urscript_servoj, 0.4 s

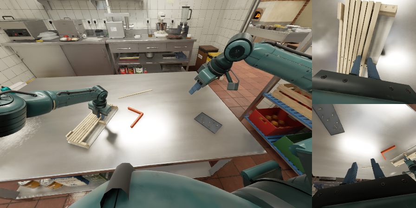R joints 91 76 -75 119 90 -80 19, 447 -297 282, 38 18 -91, -42 91 0, 40. L joints 89 13 -123 55 89 -67 16, 619 202 51, 17 30 -94, -46 -82 -34, 19. Torso joints 376. Base. Head -15 42. Camera 110 -22 551, 72 -19 -67, -26 -97 0
servoj([1.5826, 1.3184, -1.3090, 2.0764, 1.5673, -1.3949, 0.3338]) # right
rq_move(162) # right
servoj([1.5601, 0.2352, -2.1536, 0.9527, 1.5501, -1.1695, 0.2788]) # left
rq_move(210) # left
set_torso([0.376])
set_base([0.000, 0.000, 0.0000])
set_head([-0.2630, 0.7347])

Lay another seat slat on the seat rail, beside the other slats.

servoj([1.6147, 0.2837, -2.1312, 1.0449, 1.5571, -1.1979, 0.2970]) # left
rq_move(118) # left
set_base([0.000, 0.000, 0.0005])
set_head([-0.2615, 0.7347])
